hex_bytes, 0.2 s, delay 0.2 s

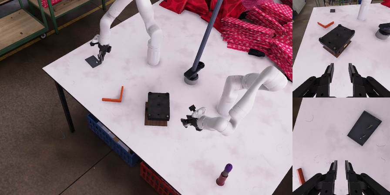R -270 1449 1508, -18 97 -13, 27 18 95, 20. L 280 1373 950, -44 67 60, 81 0 59, 37. Camera 1573, 3 78 63, 100 -3 0

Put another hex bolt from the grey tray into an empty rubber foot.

8FB89383B7417E6982C4E800800800800800800902
